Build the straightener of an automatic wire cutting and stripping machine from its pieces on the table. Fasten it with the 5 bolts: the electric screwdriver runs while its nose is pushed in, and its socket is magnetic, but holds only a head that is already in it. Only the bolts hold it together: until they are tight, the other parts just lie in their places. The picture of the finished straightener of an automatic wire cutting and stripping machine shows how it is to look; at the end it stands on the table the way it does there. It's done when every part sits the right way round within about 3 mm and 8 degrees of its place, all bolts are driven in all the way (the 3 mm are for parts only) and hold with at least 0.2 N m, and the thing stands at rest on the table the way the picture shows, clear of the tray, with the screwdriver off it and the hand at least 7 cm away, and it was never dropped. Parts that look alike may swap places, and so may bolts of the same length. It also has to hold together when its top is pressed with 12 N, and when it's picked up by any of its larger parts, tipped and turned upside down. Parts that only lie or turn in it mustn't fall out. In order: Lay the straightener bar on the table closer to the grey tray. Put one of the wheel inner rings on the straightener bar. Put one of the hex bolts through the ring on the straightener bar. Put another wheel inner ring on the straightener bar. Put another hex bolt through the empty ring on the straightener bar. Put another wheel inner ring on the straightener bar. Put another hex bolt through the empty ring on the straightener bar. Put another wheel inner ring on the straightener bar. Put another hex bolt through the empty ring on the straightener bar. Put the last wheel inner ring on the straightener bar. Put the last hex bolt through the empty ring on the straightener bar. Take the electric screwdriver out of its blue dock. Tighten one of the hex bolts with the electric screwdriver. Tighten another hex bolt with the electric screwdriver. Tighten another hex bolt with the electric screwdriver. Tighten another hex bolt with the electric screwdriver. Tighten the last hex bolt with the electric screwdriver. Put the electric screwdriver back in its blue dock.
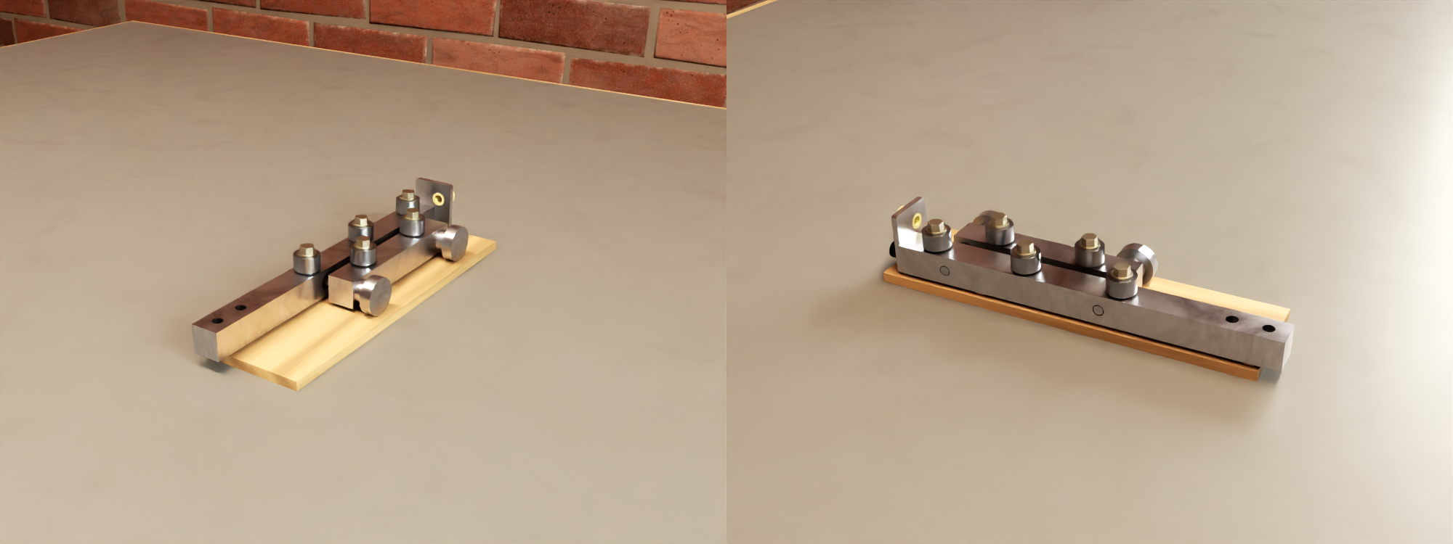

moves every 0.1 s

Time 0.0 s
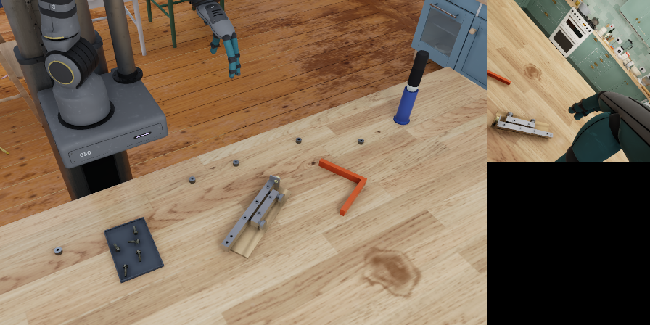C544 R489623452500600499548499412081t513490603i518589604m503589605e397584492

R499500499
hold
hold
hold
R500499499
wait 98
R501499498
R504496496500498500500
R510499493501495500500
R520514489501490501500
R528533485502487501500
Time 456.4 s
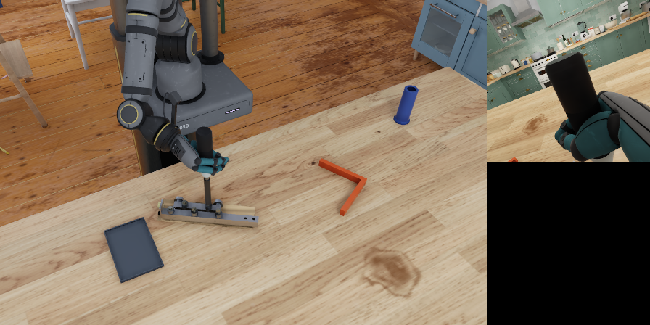C544 R489666421591538516515504401000t512539601i518539603m504537602e448595496

hold
hold
hold
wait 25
R500498500
R500495500
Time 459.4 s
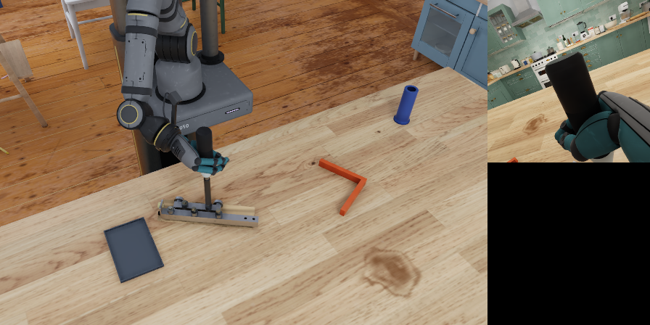C544 R489666421591538516515504401000t512539601i518539603m504537602e448595496

R500494500
hold
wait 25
R499499500
hold
R500498500
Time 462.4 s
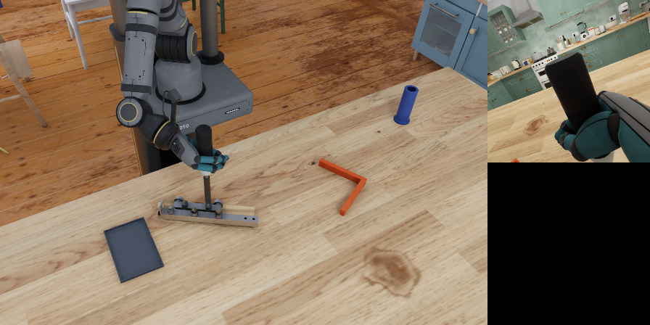C544 R489664421591538516515504401000t512539601i518539603m504537602e448595497

hold
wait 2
R500500499
hold
R500501500
R500501500
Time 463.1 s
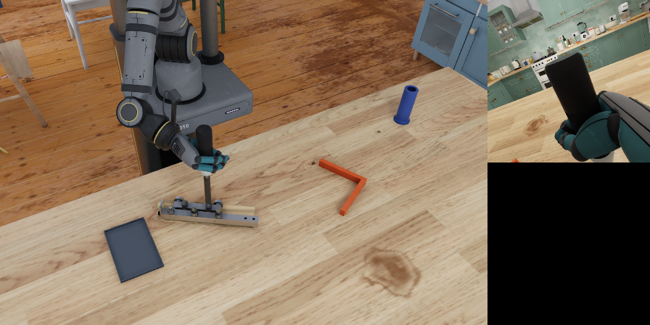C544 R489664421591538516515504401000t512539601i518539603m504537602e448595497

hold
R499501500
R499501500
hold
R500501499
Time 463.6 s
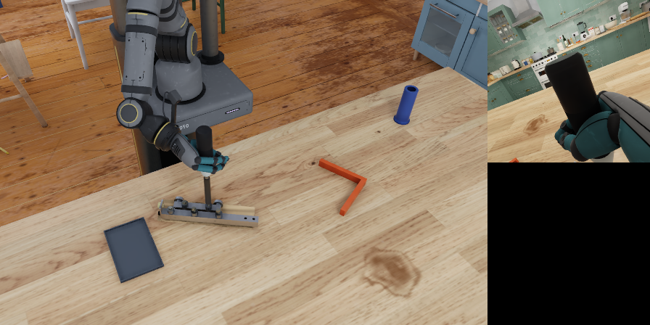C544 R489665421591538516515504401000t512539601i518539603m504537602e448595496

hold
hold
R500500500
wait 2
R500500500
R500501500
hold
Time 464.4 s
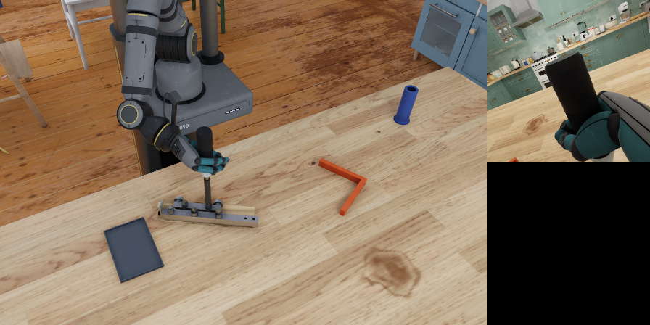C544 R489666421591538516515504401000t512539601i518539603m504537602e448595496

R500499500
hold
hold
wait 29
R499499499
hold
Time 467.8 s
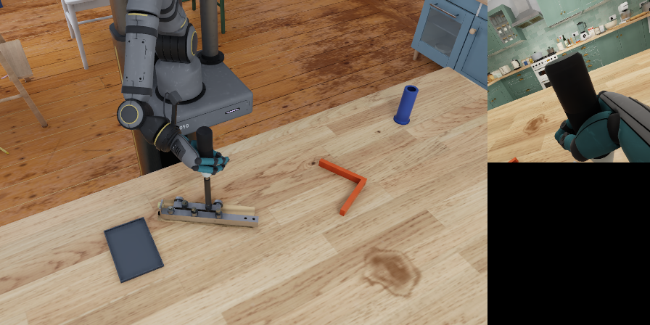C544 R489666421591538516515504401000t512539601i518539603m504537602e448595496

hold
R500499500
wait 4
R500500500
hold
R500501499
hold
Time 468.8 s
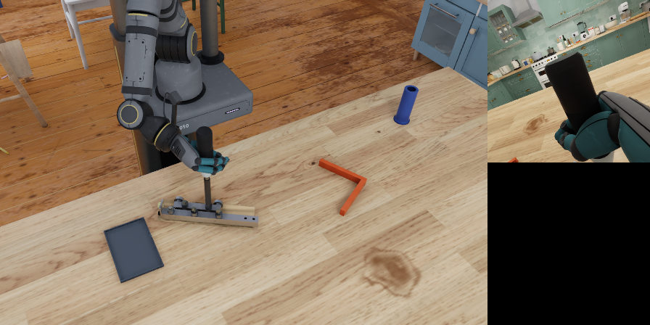C544 R489666421591538516515504401000t512539601i518539603m504537602e448595496

R500499500
R500499500
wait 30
R500498499
hold
hold
hold
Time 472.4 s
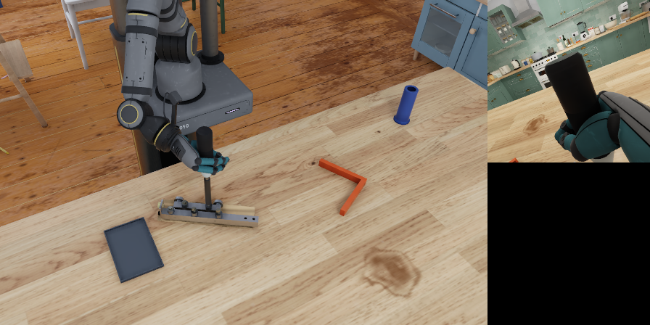C544 R489665421591538516515504401000t512539601i518538603m504537602e448595496

hold
hold
hold
R500500500
hold
R500501500
hold
R500499500
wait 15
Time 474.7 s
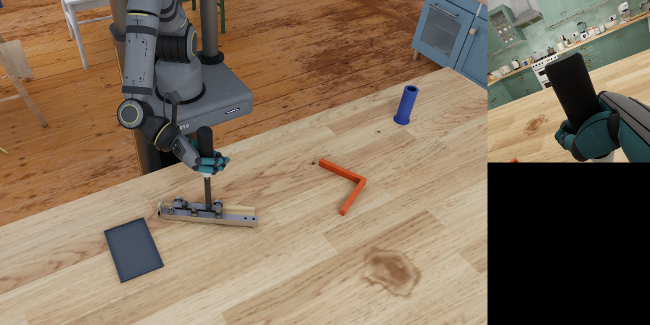C544 R489665421591538516515504401000t512539601i518538603m504537602e448595496

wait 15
R499499499
R499498499
hold
hold
hold
R500499500
hold
R500500500
hold
R500501500
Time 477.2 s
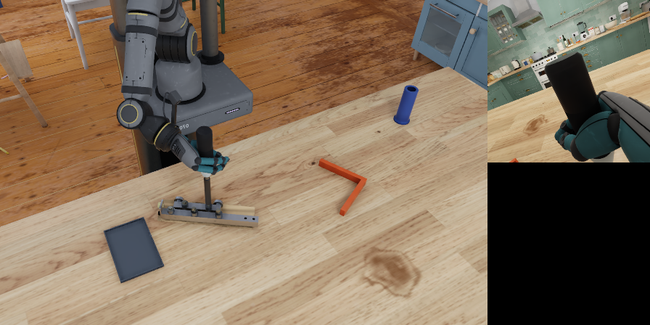C544 R489665421591538516515504401000t512539601i518538603m504537602e448595496

hold
R500501500
hold
R500499500
hold
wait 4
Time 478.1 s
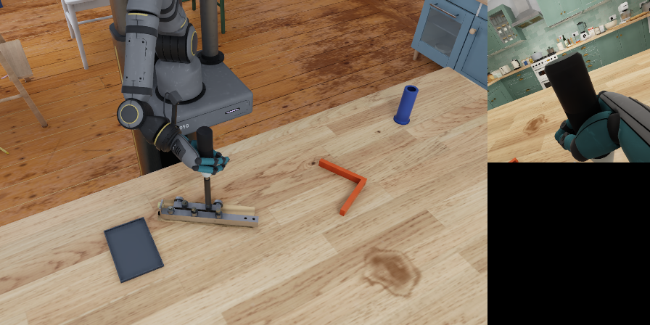C544 R489665421591538516515504401000t512539601i518538603m504537602e448595496

hold
hold
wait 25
R500498500
hold
hold
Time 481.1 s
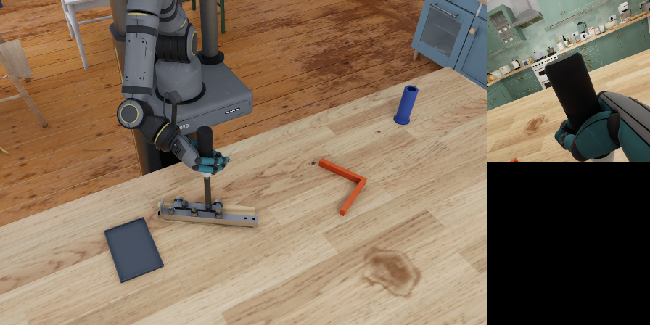C544 R489665421591538516515504401000t512539601i518538603m504537602e448595496

hold
hold
hold
hold
hold
hold
hold
hold
hold
hold
hold
R500500500
hold
R500501500
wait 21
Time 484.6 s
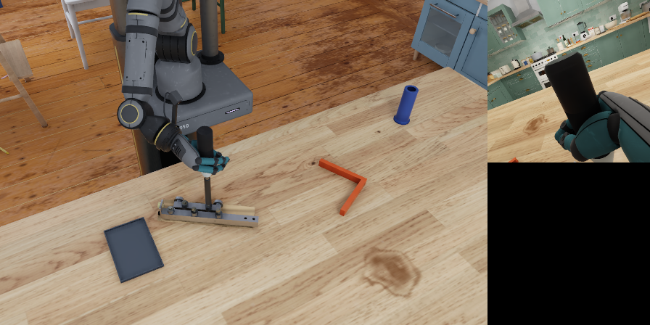C544 R489665421591538516515504401000t512539601i518538603m504537602e448595496

hold
hold
hold
hold
hold
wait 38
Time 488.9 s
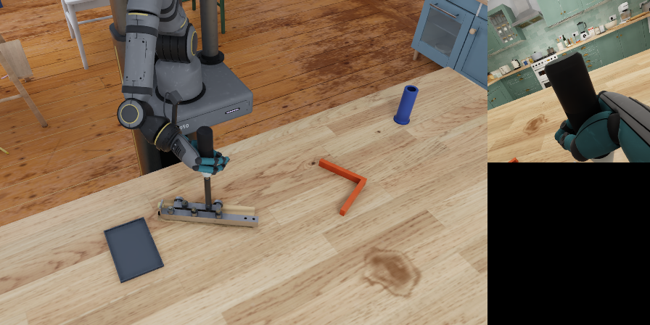C544 R489665421591538516515504401000t512539601i518538603m504537602e448595496

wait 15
R500498500
hold
hold
R499498500
hold
hold
hold
R500499500
hold
hold
hold
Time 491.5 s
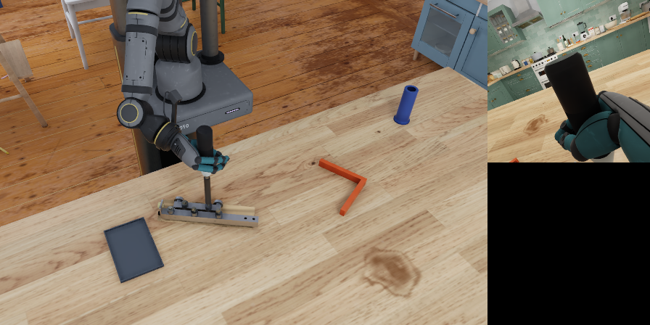C544 R489665421591538516515504401000t512539601i518538603m504537602e448595496

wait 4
R500500500
hold
R500501500
hold
hold
R500500499
R500501499
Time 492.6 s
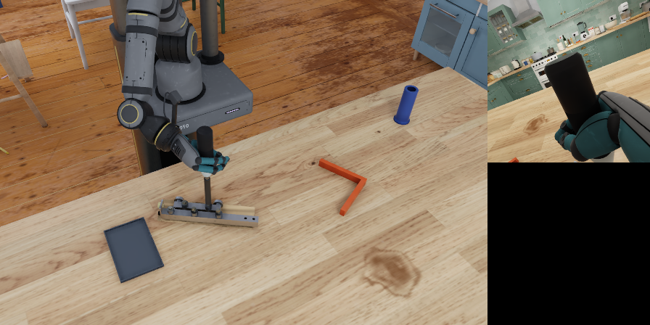C544 R489666421591538516515504401000t512539601i518538603m504537602e448595496

hold
hold
R500499500
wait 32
R499500500
R499501500
hold
R500502500
R500503500
hold
